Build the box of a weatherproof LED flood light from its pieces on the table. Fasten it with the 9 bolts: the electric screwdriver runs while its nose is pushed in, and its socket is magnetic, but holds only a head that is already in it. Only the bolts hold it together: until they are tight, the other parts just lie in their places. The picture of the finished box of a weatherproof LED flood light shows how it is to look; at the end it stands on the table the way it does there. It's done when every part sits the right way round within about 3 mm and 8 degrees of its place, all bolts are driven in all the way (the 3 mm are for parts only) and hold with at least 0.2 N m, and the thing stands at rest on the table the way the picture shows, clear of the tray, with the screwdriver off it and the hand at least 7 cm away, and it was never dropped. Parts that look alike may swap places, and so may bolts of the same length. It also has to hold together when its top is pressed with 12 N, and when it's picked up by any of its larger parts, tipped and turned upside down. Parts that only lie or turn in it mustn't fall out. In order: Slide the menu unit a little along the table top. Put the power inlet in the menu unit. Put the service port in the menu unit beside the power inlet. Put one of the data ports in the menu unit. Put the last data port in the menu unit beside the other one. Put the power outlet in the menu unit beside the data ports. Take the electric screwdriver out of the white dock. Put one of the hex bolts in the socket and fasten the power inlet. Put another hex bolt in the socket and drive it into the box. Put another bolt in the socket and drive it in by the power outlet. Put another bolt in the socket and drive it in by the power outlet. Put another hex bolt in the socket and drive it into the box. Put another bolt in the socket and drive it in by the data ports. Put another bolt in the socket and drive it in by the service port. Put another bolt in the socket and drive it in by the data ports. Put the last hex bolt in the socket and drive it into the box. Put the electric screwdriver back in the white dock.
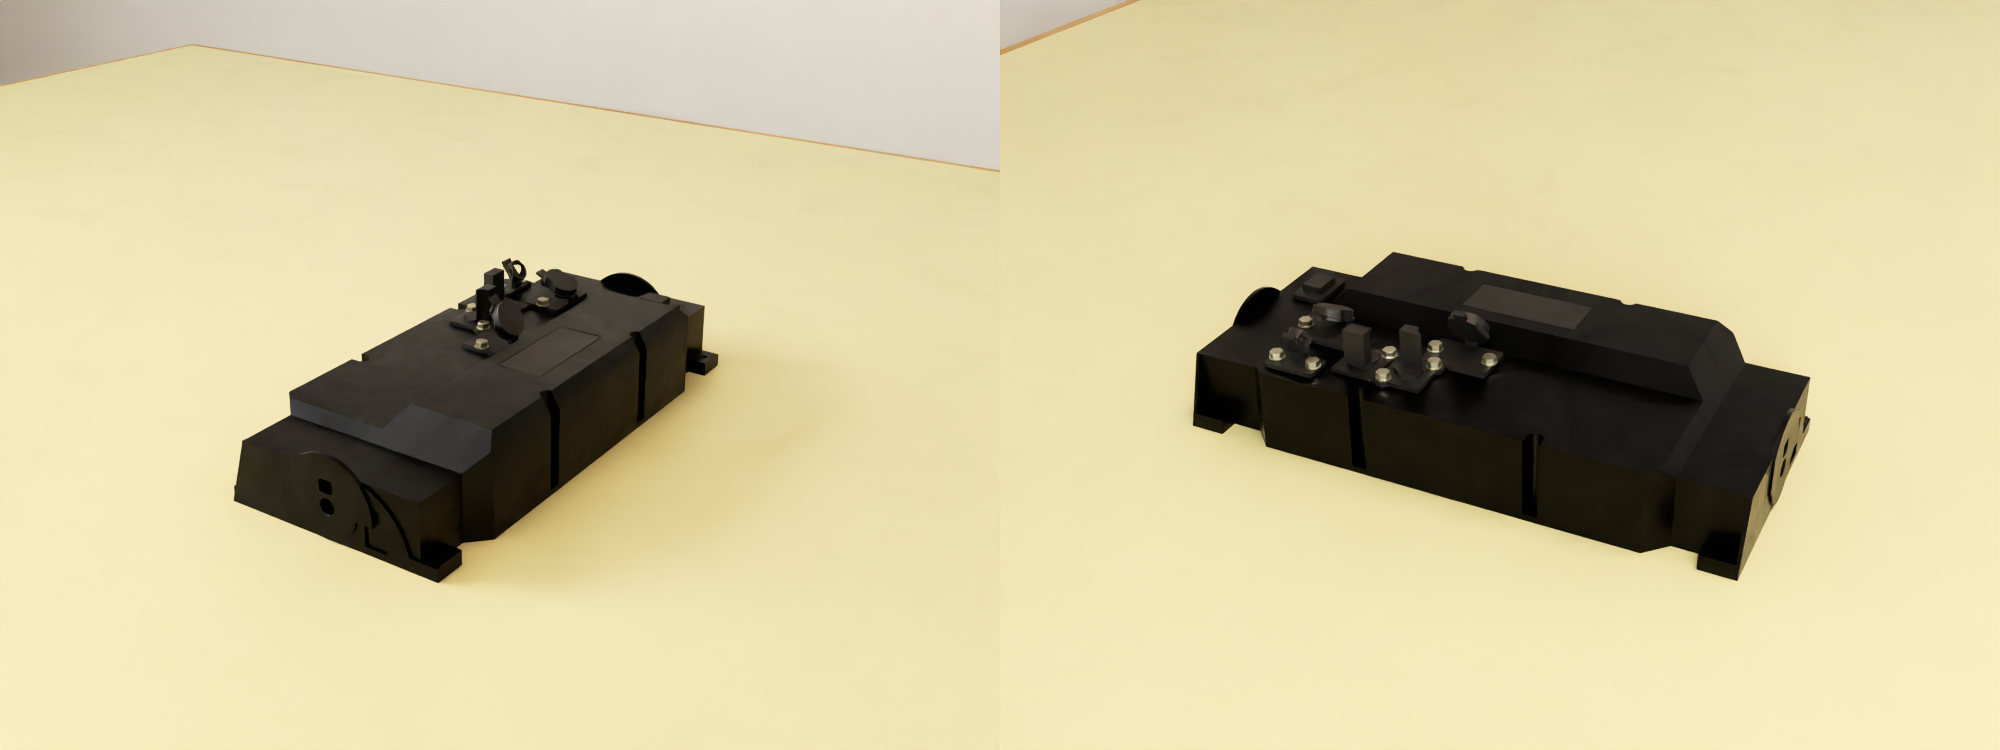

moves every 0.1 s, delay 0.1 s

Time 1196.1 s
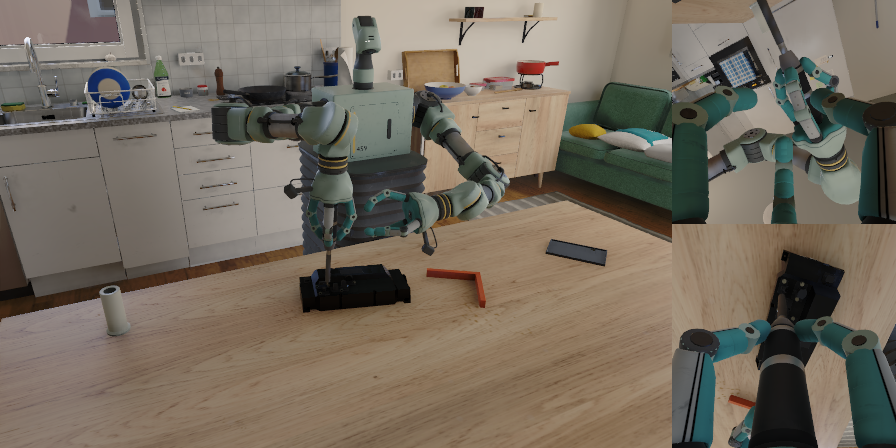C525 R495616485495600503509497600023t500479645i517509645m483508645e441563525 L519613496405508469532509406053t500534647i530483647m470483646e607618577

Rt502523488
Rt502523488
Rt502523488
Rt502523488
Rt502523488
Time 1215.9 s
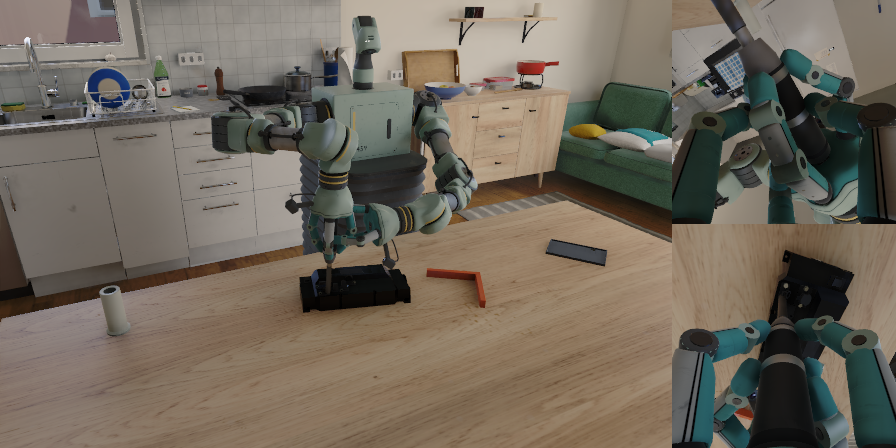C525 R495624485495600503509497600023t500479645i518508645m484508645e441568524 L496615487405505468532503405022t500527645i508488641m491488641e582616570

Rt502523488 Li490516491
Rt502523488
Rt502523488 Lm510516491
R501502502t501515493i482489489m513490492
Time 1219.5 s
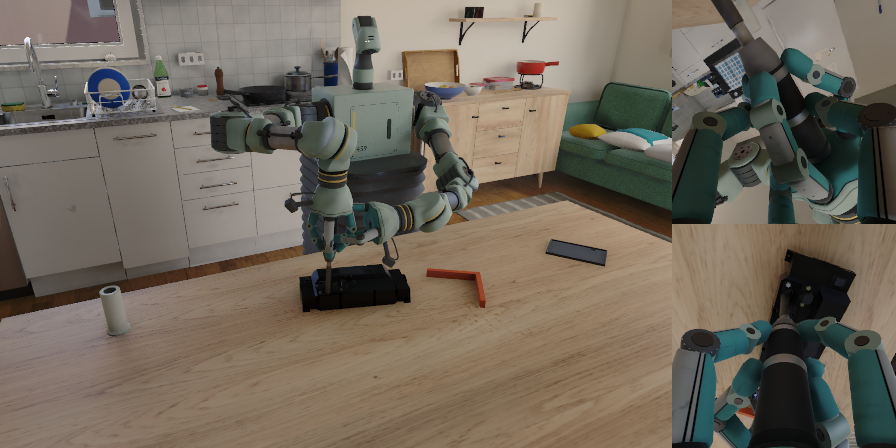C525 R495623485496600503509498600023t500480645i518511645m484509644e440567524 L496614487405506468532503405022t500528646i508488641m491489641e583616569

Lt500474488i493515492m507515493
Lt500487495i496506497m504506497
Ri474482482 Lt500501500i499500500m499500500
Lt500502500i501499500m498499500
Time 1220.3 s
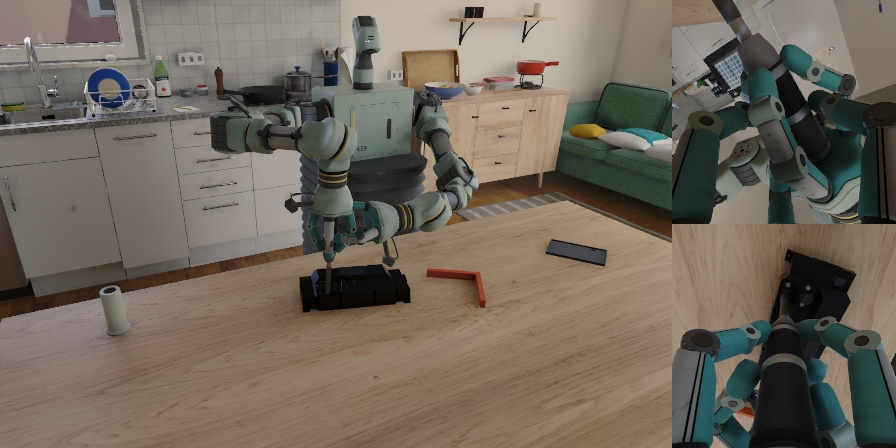C525 R495623485496600503509498600023t500480645i518511645m484509644e440567524 L496614487405505468532503405029t500532646i511486642m488487642e583616569

Lt500504501i515497504m485496504
Lt500499501i510499503
R500497502 Lt500497500m495500501
Li503500501
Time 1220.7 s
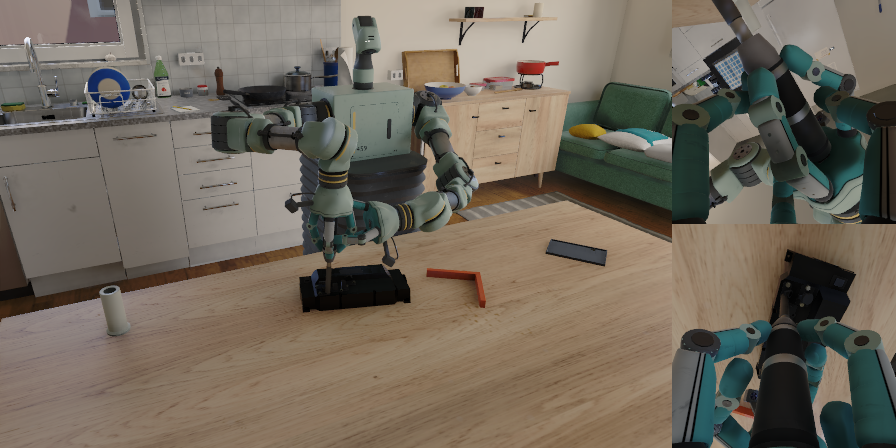C525 R495623484496600503509497600023t500480645i518511645m484509644e440567524 L496614487405505468532503405052t500537647i528483646m472482646e583616569

Lm498500500
hold
Lm498500501
hold
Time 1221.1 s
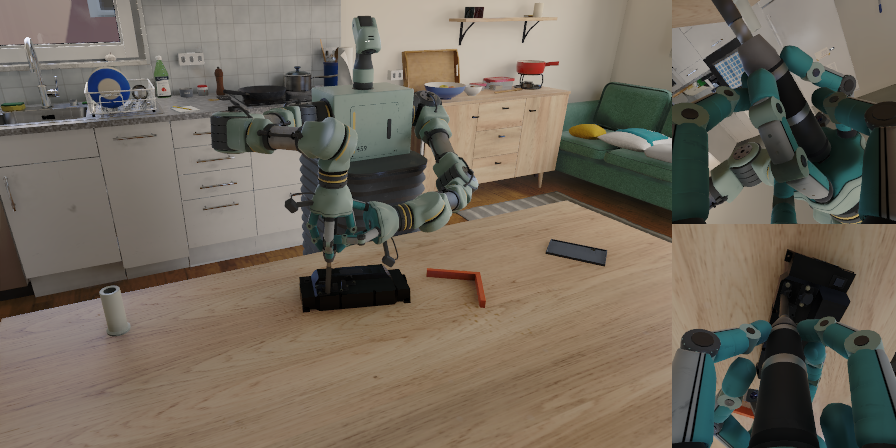C525 R495623484496600503509498600023t500480645i518511645m484509644e440567524 L496614487405505468532503405053t500535647i529483647m471482646e583616569

Lm498500501
Ri474482482
hold
hold
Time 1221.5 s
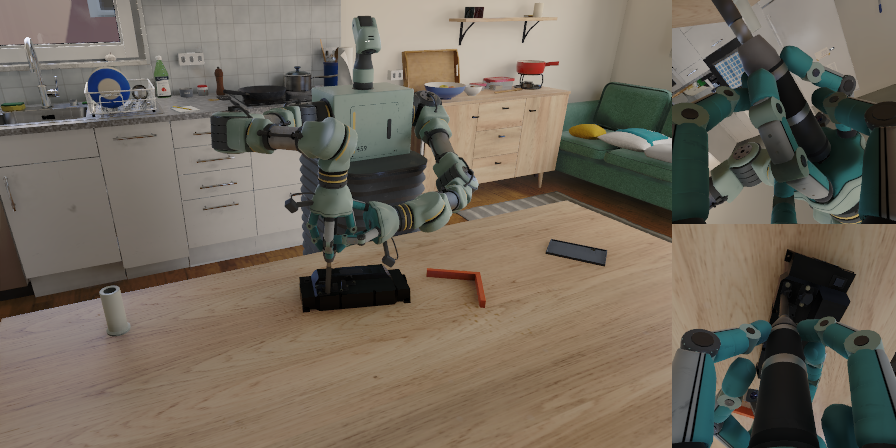C525 R495623485496600503509498600023t500480645i518510645m484509644e440567524 L496614487405505468532503405053t500535647i529483647m470482647e583616569

L501498503
R500498502 L503497503
L506497504m499501499
Ri474481482 L510497505
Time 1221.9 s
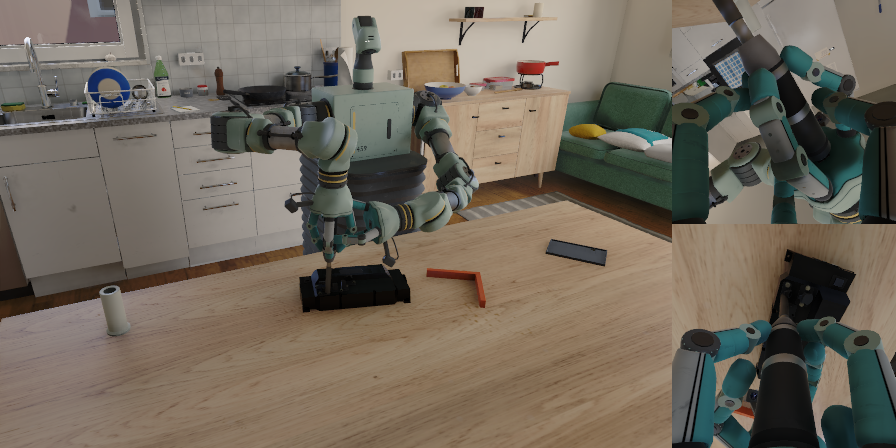C525 R495623485496600503509498600023t500480645i518510645m484509644e440567524 L496614487405505468532503405054t500535647i529483647m470482647e583616569

L513497507
L515498507m498500500
L520498509m499499500
L527498511i501499500m500499500
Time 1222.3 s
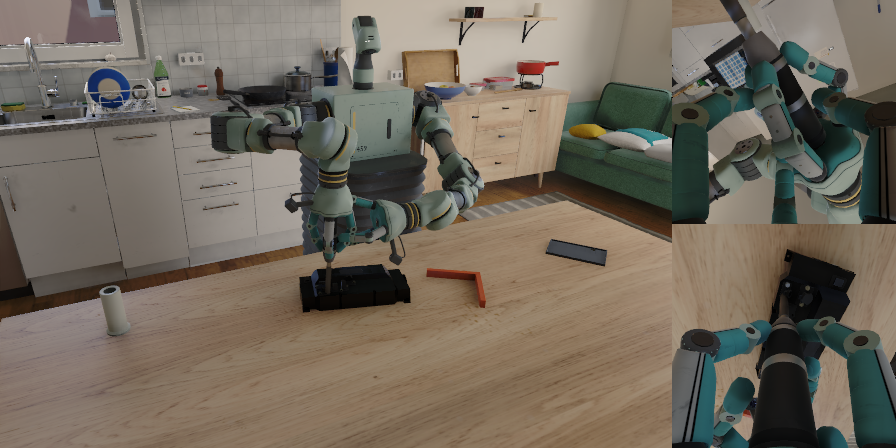C525 R495623485496600503509498600023t500479645i518510646m484509644e440567524 L501614488405505468532503405054t500535647i529483647m469483646e587617570

R502498501500500502500i475481481 L535497514
R505498500501500504500m525486483 L541496516m501500500
R508498499502500508500 L543496517
R512498498503500511500 L543496516
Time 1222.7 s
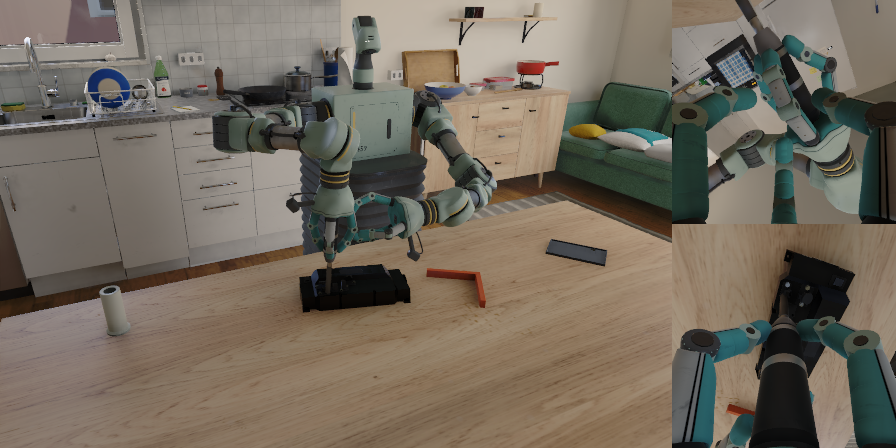C525 R496623484494600504509497600023t500479645i518510646m484509644e441567524 L512613492406505468533503405055t500535647i530482647m469482646e597618574

R515499497503500514500 L537496514
R517501497504500516500 L528496511
R518502497504500517500 L517497508
R517502497504500516500 L508498505
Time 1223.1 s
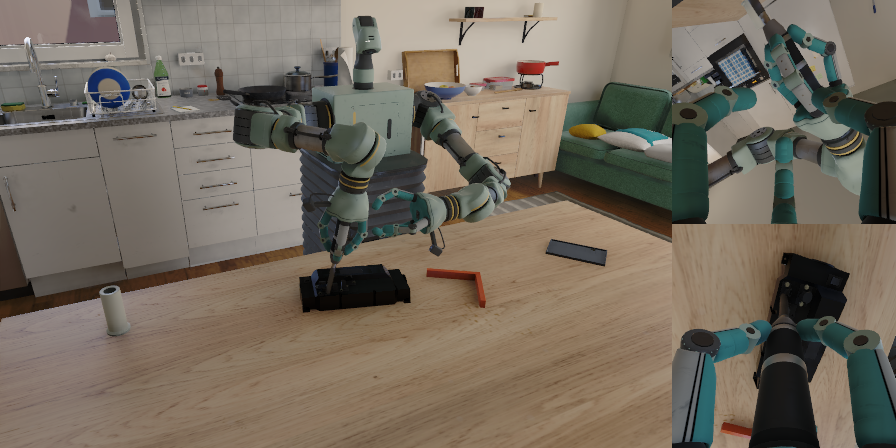C525 R500624483478597508510494599023t500479645i518510646m484509644e454564521 L524612496405505468532503405054t500535647i530482647m470483646e608619579

R515502498503500514500
R512501498502500511500
R508499499501500508500
R505496500
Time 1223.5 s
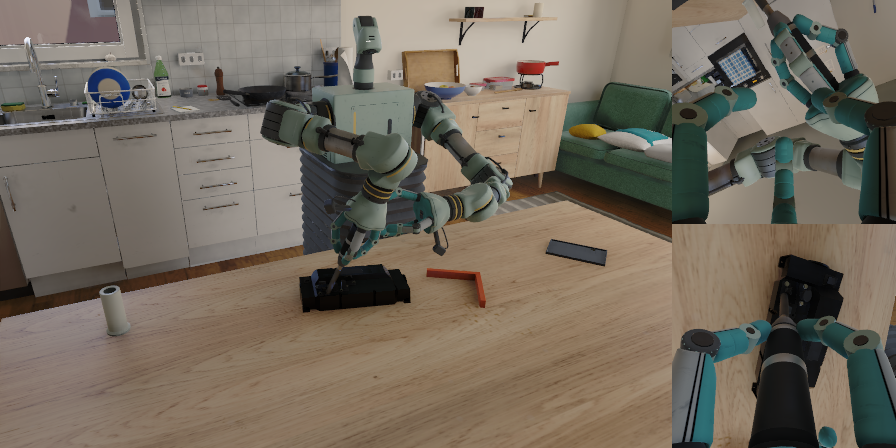C525 R505625482463592512511491599023t500479645i518510646m485509644e470562519 L526613497405505468532503405054t500535647i530482647m470483646e610620580

R503491501
R501487502499499499500
R499482503499500498500
R497480503499500496500t501522489m524486484
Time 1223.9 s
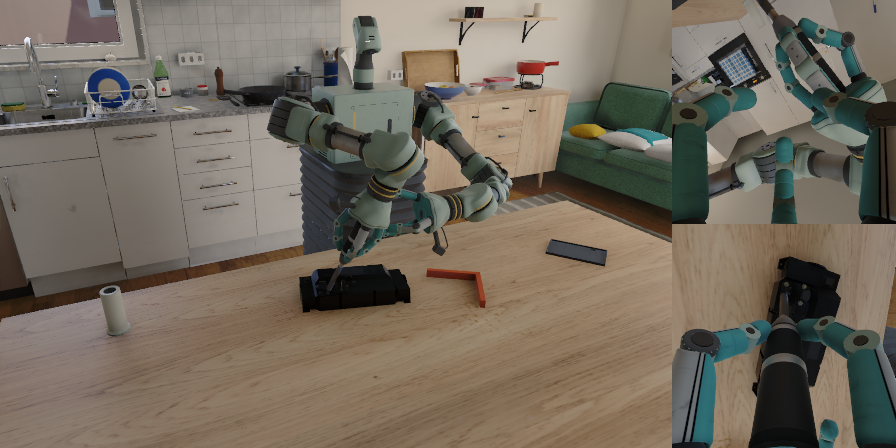C525 R506623481462592512511492599023t500479646i518510646m485509644e474560519 L526612497405505468532503405054t500535647i530482647m470483646e610620580

R496482503499500496500t501522489
Rt501522489
R499494502t501522489
Rt501522489
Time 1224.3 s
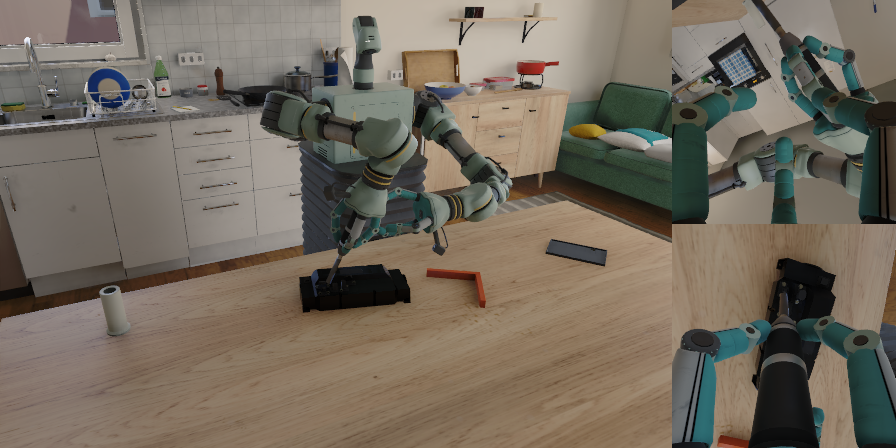C525 R504618482465593511510492599023t500479646i518510646m485508644e470557520 L526612497405505468532503405054t500535647i530482647m470483646e610620580

Rt501522489
hold
hold
Ri474481481
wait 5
Rt501522488m523486484
Rt501522488
Rt501522488
Rt501522488
Rt501522488
Rt501522488
Rt501522488
Rt501522488
Rt501522488
Rt501522488
Rt501522488
Rt501522488
Rt501522488
Rt501522488i474481480
Rt501522488
Rt501522488
Rt501522488
Rt501522488
Rt501522488
Rt501522488
Rt501522488
Rt501522488
Rt501522488m523487485
Rt501522488
Rt501522488
Rt501522488
Rt501522488
Rt501522488m522486485
Rt501522488
Rt501522488
Rt501522488
Rt501522488
Rt501522488
Rt501523488m522487485
Rt501523488
Rt501522488
Rt501522488
Rt501522488
Rt501523488
Rt501523488
Rt501523488
Rt501522488
Rt501522488
Rt501523488
Rt501523488
Rt501523488i473480479
Rt501523488
Rt501523488
Rt501523488
Rt501523488
Rt501523488
Rt501523488
Rt501523488
Rt501523488
Rt501523488
Rt501523488
Rt501523488m521487486
Rt501523488
Rt501523488
Rt501523488
Rt501523488
Rt501523488
Rt501523488
Rt501523488
Rt501523488
Rt501523488
Rt501523488
Rt501523488
Rt501523488
Rt501523488
Rt501522488
Rt501522488
Rt501523488
Rt501523488
Rt501523488
Rt501522488
Rt501522488
Rt501523488
Rt501523488
Rt501523488
Rt501522488
Rt501522488
Rt501523488
Rt501523488
Rt501523488
Rt501522488
Rt501522488
Rt501523488
Rt501523488
Rt501523488i473479478
Rt501522488
Rt501522488
Rt501522489m520487487
Rt501522489
Rt501522488
Rt501523488
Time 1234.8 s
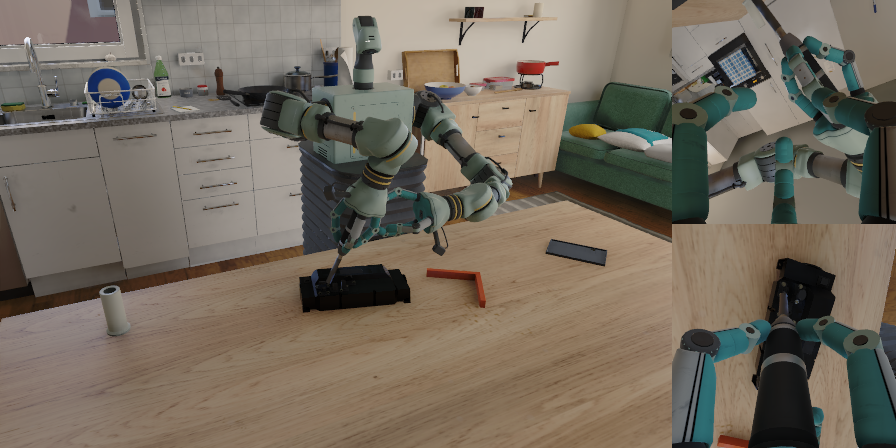C525 R504618482465593511510492599023t500479646i518510646m484508645e470557520 L526612497405505468532503405054t500535647i530482647m470483646e610620580

Rt501523488
Rt501522488
Rt502522489
Rt502522488
Rt502523488
Rt502523488
Rt502522488
Rt502522489
Rt502522488
Rt502523488m520488487
Rt502523488
Rt502522488
Rt502522488
Rt502522488
Rt502523488
Rt502523488
Rt502522488
Rt502522488
Rt502522488
Rt502523488
Rt502523488
Rt502522488
Rt502522488
Rt502522488
Rt502523488
Rt502523488
Rt502522488
Rt502522488
Rt502522488
Rt502523488
Rt502523488
Rt502522488
Rt502522488
Rt502522488
Rt502523488
Rt502523488
Rt502522488i472479478
Rt502522488m519488487
Rt502522488
Rt502522489
Rt502522489
Rt502522489
Rt502522489
Rt502522488
Rt502523488
Rt502523488
Rt502522489i473479478
Rt502522488
Rt502522489
Rt502522489
Rt502523489
Rt502523488
Rt502523488
Rt502523488m519488488
R501496502t502523488 L502498503501500500500i499501500
R501492503500500499500t502523488 L507499504504500499500t500496499i495503498m504502499
R503486505501500497500t502523488 L515501507509500498500t500492498i490506497m509505498
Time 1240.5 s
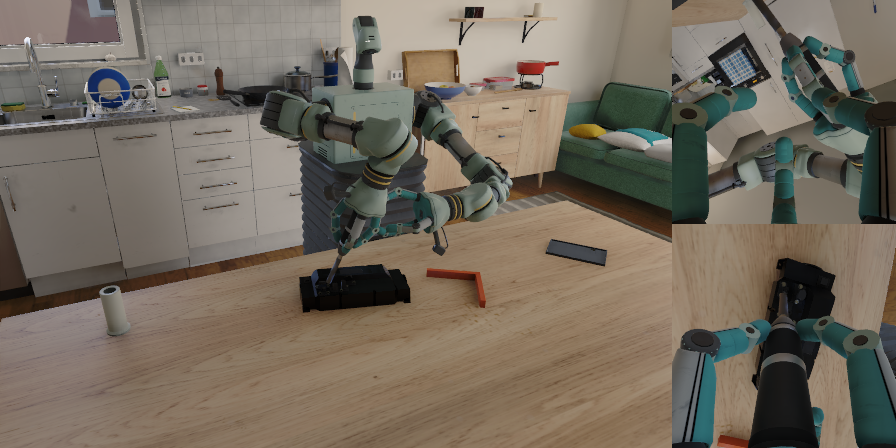C525 R504618482465593511510492599023t500479646i518509646m484508645e470557520 L526612497405506468532504405054t500535647i530482647m470483646e610620580

R510481512502499493500t502523488 L529503511517499496500t500489497i487508495m513507496
R518480520503498489500t502523488 L541505515525498495500t500495499i493504498m507504498
R528486530503498485500t502523488 L551507518531497494500t500494499i493504498m508504498
R535492537503497482500t502523488 L555509520534496493500t500495499i494503499m506503499
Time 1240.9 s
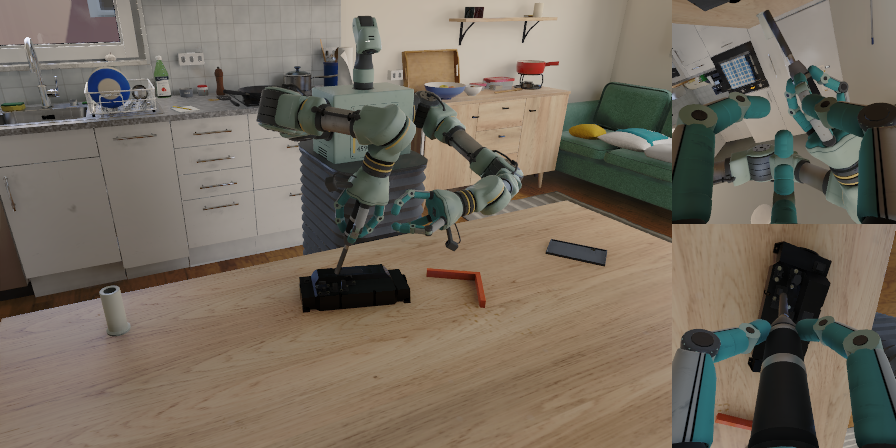C525 R508613486473596513508489599023t500479646i518509646m484508645e468555521 L536614500406517469534522409031t500526644i519489643m480488643e618615582

R539497542504497480500t502523488 L556509521534495493500t500504502i507496503m494497503
R540498544504497479500t502523488 L557508522534493492500t500503503i506497504m495497504
R540499545504497479500t502523488 L557507522534492492500t500502501i503499502m498499502
R540498545504497479500t502523488 L557507522534491491500t500495498i494504498m506504498
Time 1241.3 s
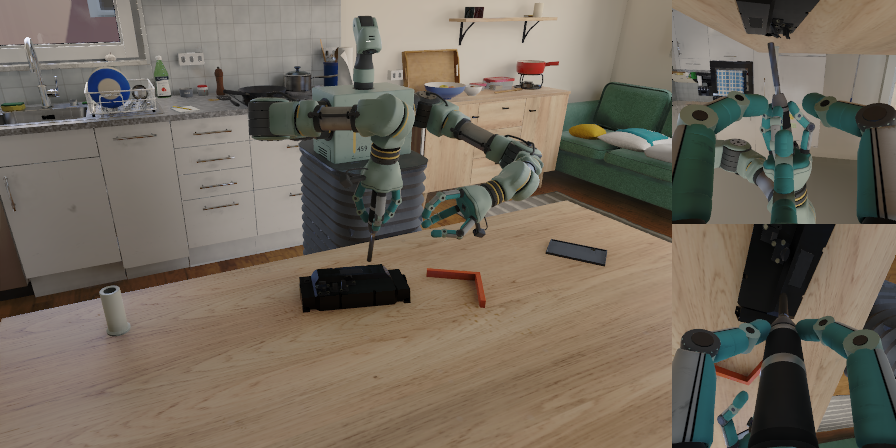C525 R522612499495599516501484599023t500479646i518509646m484508645e462560520 L555619507411536473543553427036t500527646i522487646m478487646e631604588

R540498543504497479500t502523488 L557507521533489491500t500491497i488507495m512507495
R541498542504497479500t502523488e501535495 L557507521532488490500t500498501i500500501m500500501
R541499542503497479500t502523488 L557508521531486489500t500502502i502499502m499499502
R541499543503497479500t502523488 L556508521531485489500t500499501i499500501m502501501
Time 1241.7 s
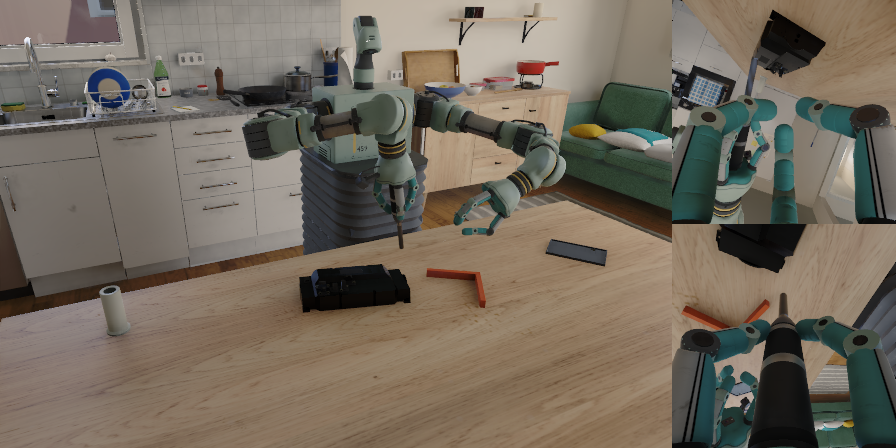C525 R537612514518596520493481598023t500479646i518509645m484508645e459569519 L575622514419555480557571459021t500521645i515491644m485491644e640593594

R540500544502498479500t502523488i472478478 L555509521530484489500t500493497i491505496m509505496
R539500544502498479500t502523488 L555509521530483488500t500497501i500500502m500500501
R537500542502498480500t502523488i473479478 L554508520528482487500t500500501i501499501m499500501
R534499538502497481500t502522488i474479479 L554506520527481486500t500499500i499501500m502501500
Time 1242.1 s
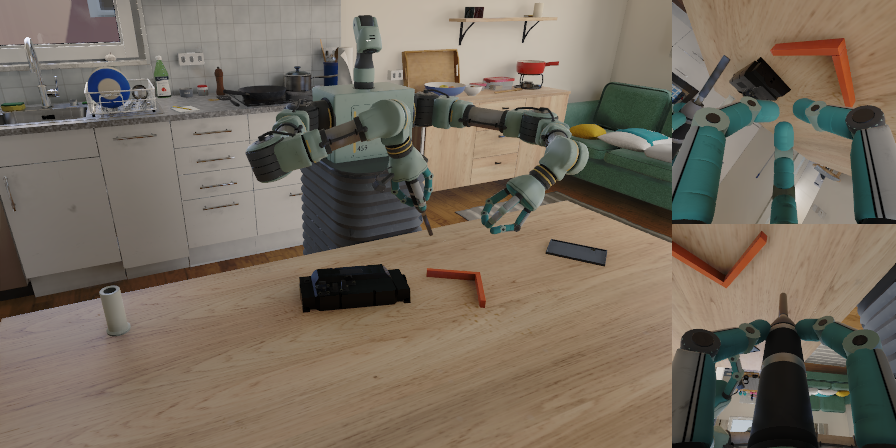C525 R551612528540589523486481597023t500479646i518509646m484508645e461582518 L595626521430570488571570497016t500518645i513493644m488493644e645583598

R527499531501498485500t502522488m519489488 L554506519526480486500t500492497i491505496m509505496
R519499522501499489500t502523488i473479478 L554507519526479486500t500497501i500500502m500500502
R510499512t502523488 L554509519525478485500t500501501i502499501m498499501
Rt502522488i474479479 L554509520523477484500t500499500i498501500m502501500
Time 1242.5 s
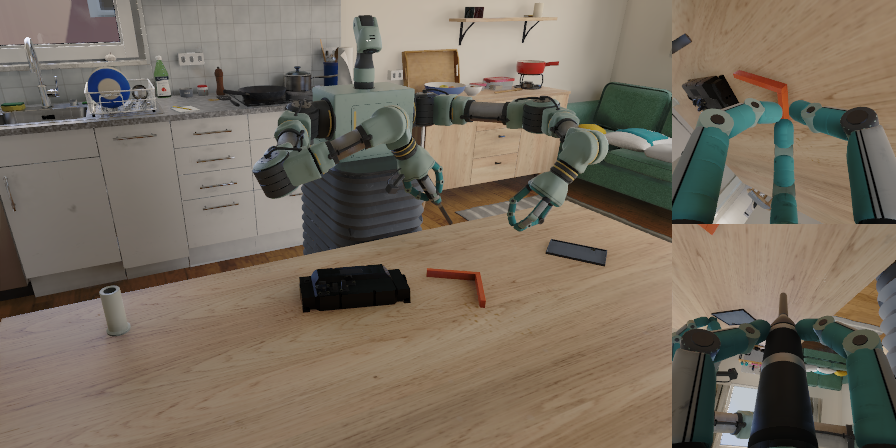C525 R561612538554580525481483597023t500479646i518509645m484508644e464591518 L615629528444583497577553536009t500514645i511494644m490494644e646575600

R500498502t502522489 L554510521522477483500t500501501i502499501m497498501
Rt502522488 L555510522521476482500t500497501i499501502m500500502
Rt502523488 L555511523520476482500
Rt502523488 L555510523518475481500t500499499i498501499m502502499
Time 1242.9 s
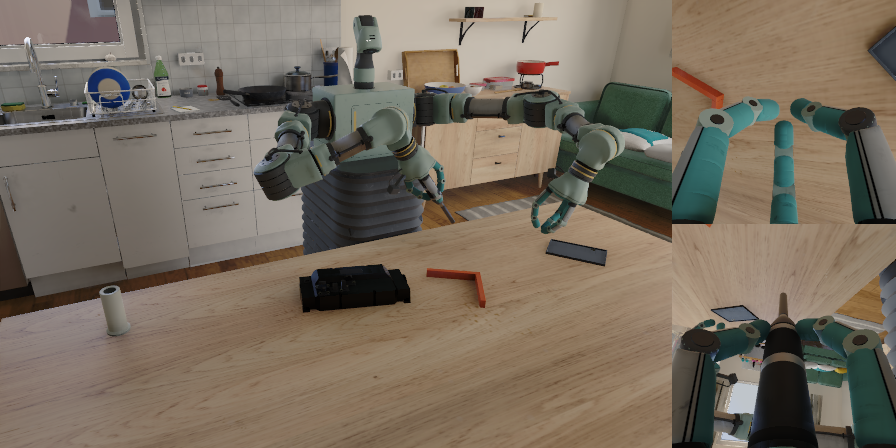C525 R562612539555580525481483597023t500479646i518509645m484508644e465592518 L634634535461592507570525567012t500515646i512493646m488493646e646570601

Rt502522488 L554511521517475480500t500494498i492504496m509505496
Rt502522488 L554510520516475480500t500494497i491505495m509505495
Rt502522488 L554510520515474479500t500492497i490506495m510506495
Rt502523488 L554510521513474478500m508504496
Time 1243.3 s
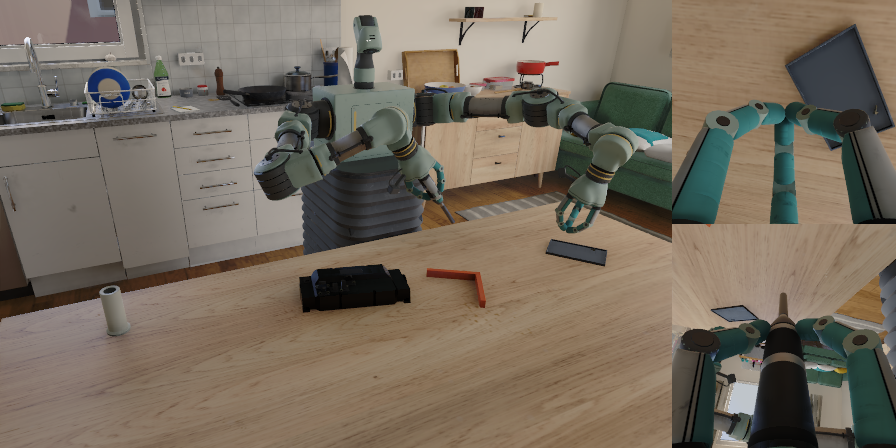C525 R562612539555580525480483597023t500479646i518509645m484508644e465592518 L654638542479596517548495587000t500509644i507497644m494497644e645569599

Rt502522488 L552509520511475478500t500495498i492504496m508504496
Rt502522489m518488488 L548508518509478479500
Rt502522489 L537505514507483484500
Rt502522488 L525504510505488488500t500494497m508504495
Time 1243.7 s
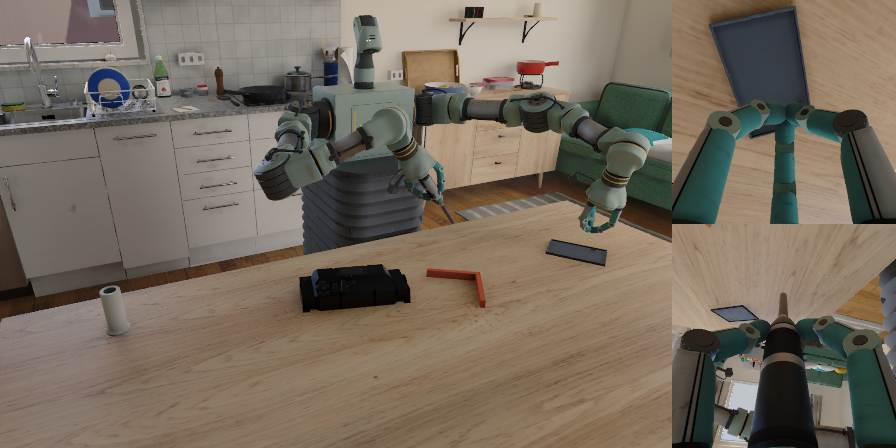C525 R562612539555580525481483597023t500479646i518509645m484508644e465592518 L673641548497596526518475595000t500509645i506497644m494497644e642572595

Rt502522488 L512501506e493515490
Rt502522488e502502500 Lm509504495
Rt502522488i473479479 L499499503500499499500
Rt502523488
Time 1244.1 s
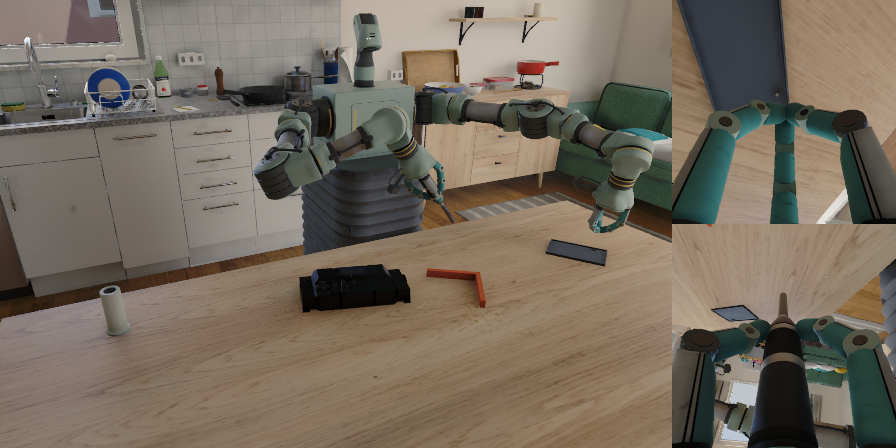C525 R562612539555580525480483597023t500479646i518509645m484508644e465592518 L678642550502596529508471595000t500509645i506497644m494497644e640576593

Rt502523488 Li492504495
Rt502522489 L498497502
Rt502522489
Rt502522488
Rt502523488
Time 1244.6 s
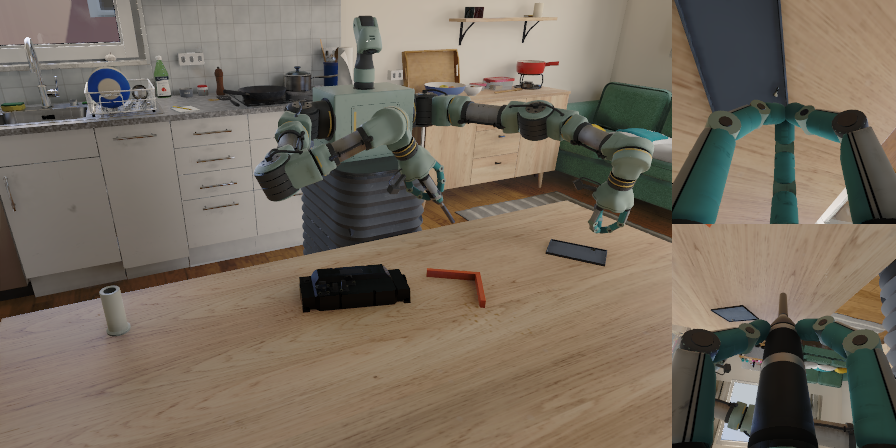C525 R562612539555580525480483597023t500479646i518509645m484508644e465593518 L678643550502596529508471595000t500509645i506497644m494497644e640577593

Rt502523488
Rt502522488
Rt502522489
Rt502522488
Rt502523488
Rt502523488
Rt502522488
Rt502522489
Rt502522488
Rt502523488
Rt502523488
Rt502522488
Rt502522489
Rt502522488
Rt502523488
Rt502523488
Rt502522488
Rt502522488
Rt502522488
Rt502523488
Rt502523488
Rt502523488
Rt502522488
Rt502522488
Rt502523488
Rt502523488
Rt502523488
Rt502522488
Rt502522488
Rt502523488
Rt502523488
Rt502523488 Lt500497499i495502498m505502498
Rt502522488i474479479 L497502504t500495498i493503496m508504496
Rt502522488 L497508505t500494497i492504495
Rt502523488 L497516507t500502502i503497502m496497502
Rt502523488i473479479 L497523508m496497502
Rt502523488 L498525509e502513502
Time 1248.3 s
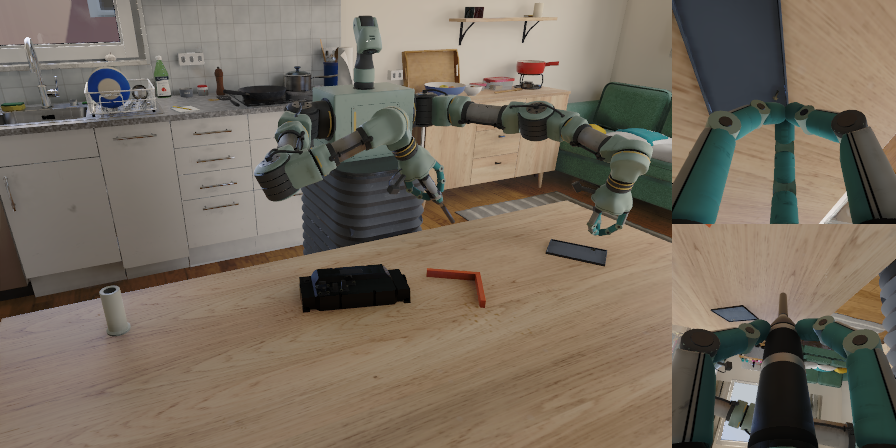C525 R562612539555580525480483597023t500479646i518509645m484508644e465593518 L678645550502596529508471595000t500509645i507497644m494497645e641578594

Rt502522488 L499525509
Rt502522488i474479479 L500519507
Rt502523488 L499515506
Rt502523488 L499508504
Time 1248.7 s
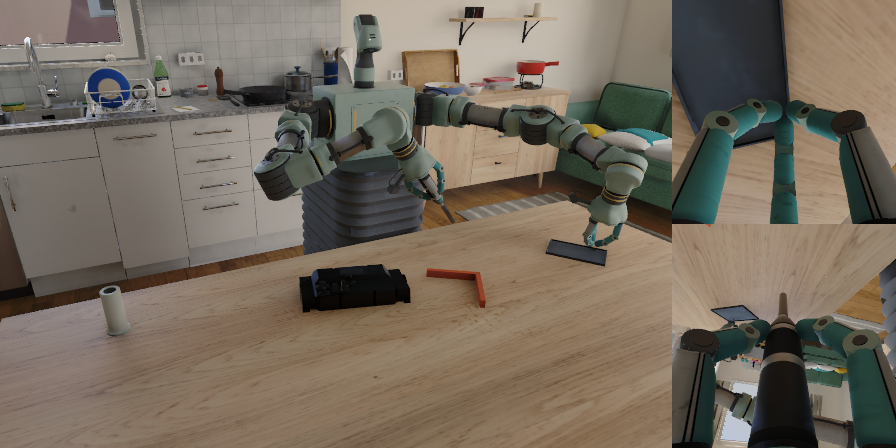C525 R562612539555580525480483597023t500479646i518509645m484508644e465592518 L678654553502596530507470595005t500511647i509495646m491495646e643581596

Rt502523488 L498504503
Rt502522488
Rt502522488
Rt502523488 L498501503
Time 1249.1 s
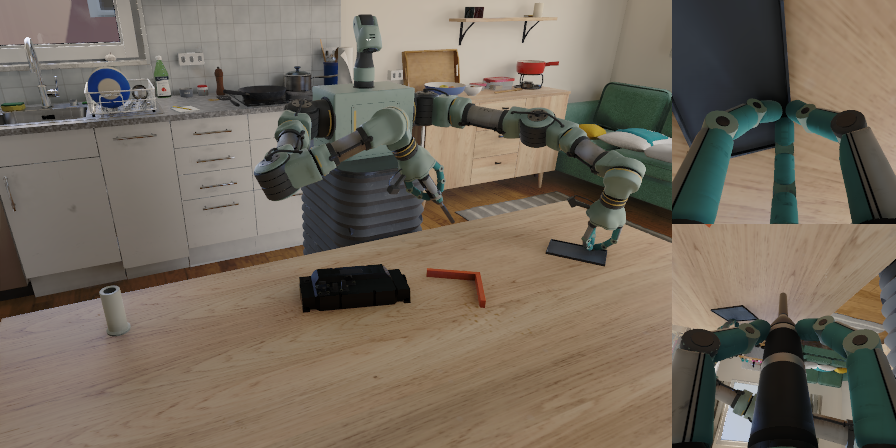C525 R562612539555580525480483597023t500479646i518509645m484508644e465592518 L679656553502596529508471595005t500511647i509495646m491496646e643583596

Rt502523488i473479479
Rt502523488
Rt502522488i474479479 Lm499499501
Rt502522489 Li501499501
Rt502523488 Lm499498501
Rt502523488i473479479
Rt502523488 Li502499502m499498502
Rt502522488 L499499503
Rt502522489
Rt502523488i474479479 L499500502
Rt502523488 Lm498498501
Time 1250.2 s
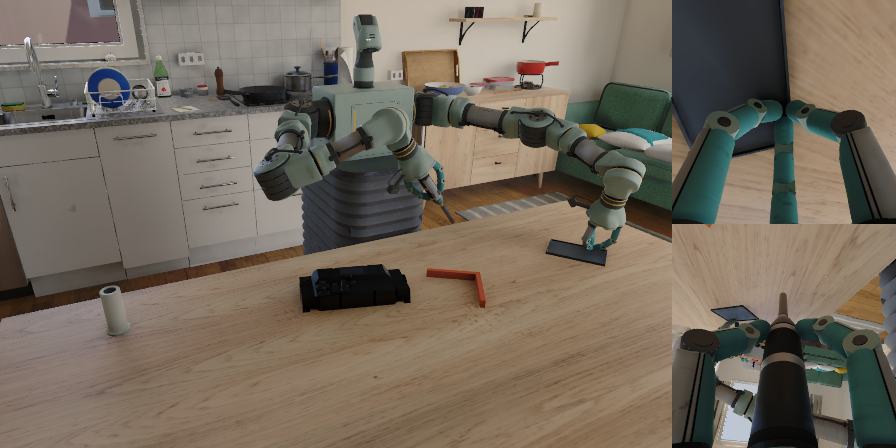C525 R562612539555580525480483597023t500479646i518509645m484508644e465592518 L679656553502596529508471595005t500511647i509495647m492495647e643583596

Rt502523488 L498501501
Rt502522488 L498502501m497497501
Rt502522488 L498502500t500496500i497501501m502501501
Rt502523488 Lt500494499i495502500m504502500
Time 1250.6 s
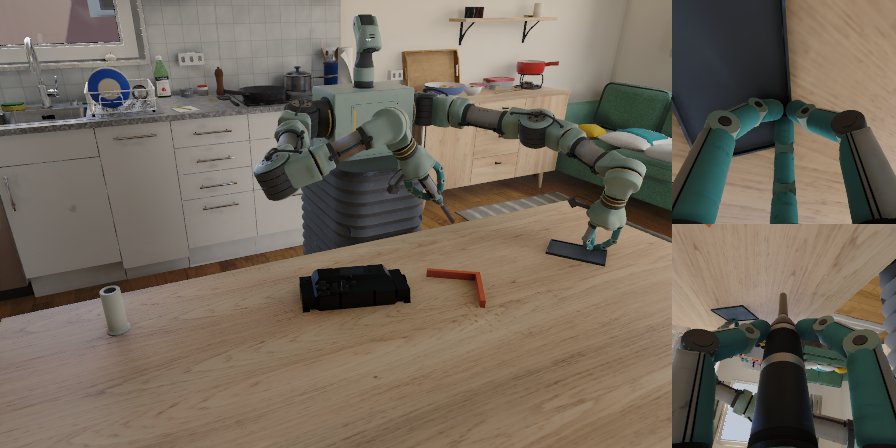C525 R562612539555580525480483597023t500479646i518509645m484508644e465592518 L679657553502596529507471595005t500511647i509496647m491495646e643583595

Rt502523488 L498501501t500494500i495501500
Rt502523488 Lt500496498i495500498m504501498
Rt502522488 Lt500491495i489504494m510504494
Rt502522488 Lt500485491i482509488m518509488
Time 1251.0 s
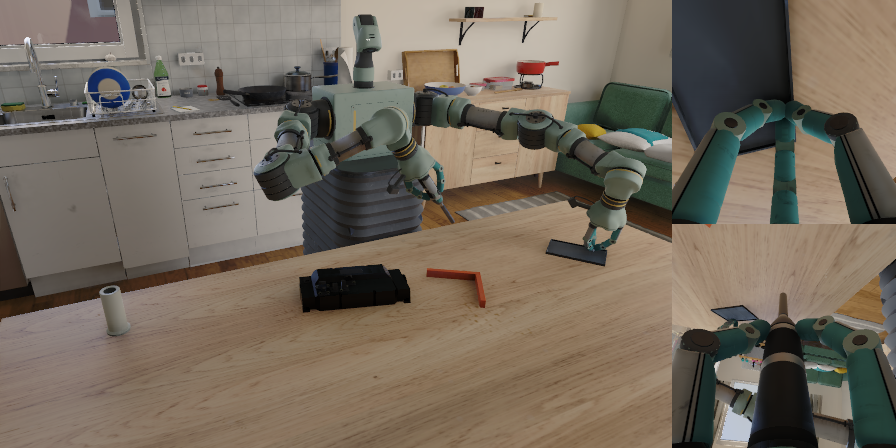C525 R561612539555580525480483597023t500479646i518509645m484508644e465592518 L679656552502596529507471595000t500508648i507498647m493497647e642584594

Rt502523488 Lt500481489i478511484m521512485
Rt502523488 L498499502
Rt502523488 L498497501i479511485
Rt502522488 L498494501
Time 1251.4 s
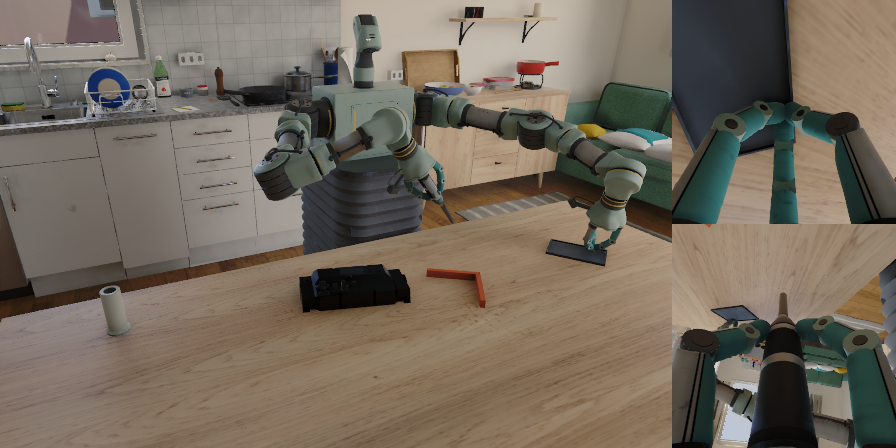C525 R562612539555580525480483597023t500479646i518509645m484508644e465592518 L678657553502596530507470595000t500507647i505497646m495497646e642584594

Rt502522488 L498491502
Rt502523488 L497482503
Rt502523488 L494475504499501501500t500483490
Rt502523488 L485470503497504503500
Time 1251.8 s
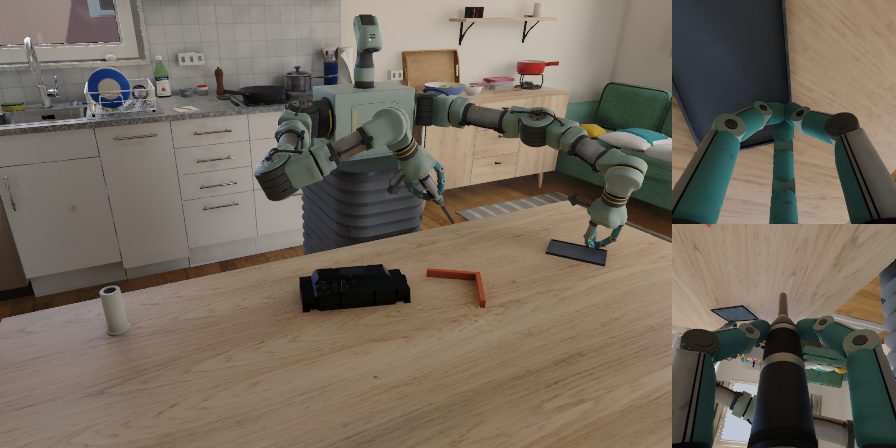C525 R562612539555580526480482597023t500479646i518509645m484508644e465592518 L678654552502596529507471595000t500507647i505497646m495497646e642582595

Rt502522488 L474472504496508507500
Rt502522488 L461479505493512510500
Rt502523488m519488488 L450486506491515513500
Rt502523488 L443492505489517515500
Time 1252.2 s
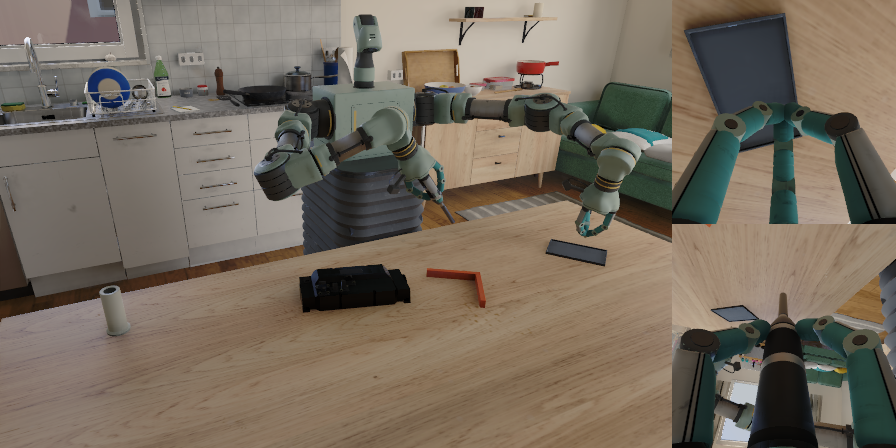C525 R562612539555580525480483597023t500479646i518509645m484508644e465592518 L669645553497597524519477595000t500507647i505497646m495497646e648573603

Rt502523488 L439495504487518516500
Rt502522488 L439496503486519515500
Rt502522488 L439497502486519514500
Rt502523488 L440496502485519514500
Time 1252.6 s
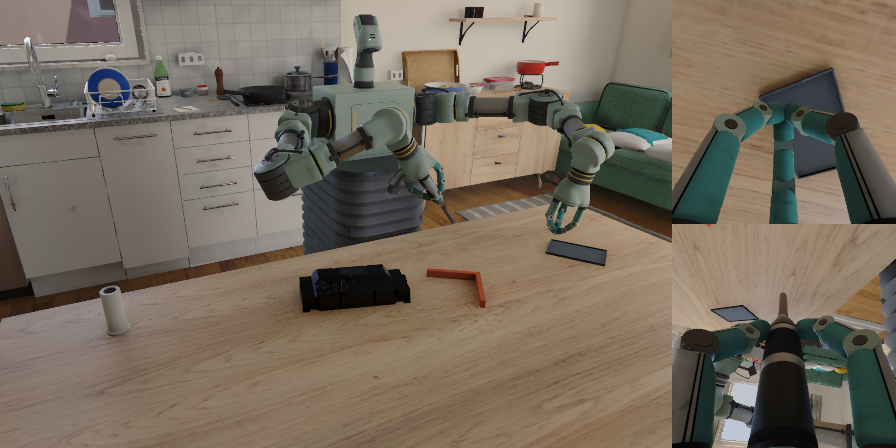C525 R562612539555580525480483597023t500479646i518509645m484508644e465592518 L649644554484598511542497591000t500507647i505497646m495497646e655572616

Rt502523488 L439497502485518513500e507510516
Rt502523488 L440497503484518513500
Rt502522488 L440497503484518512500
Rt502522488 L440497503483518512500
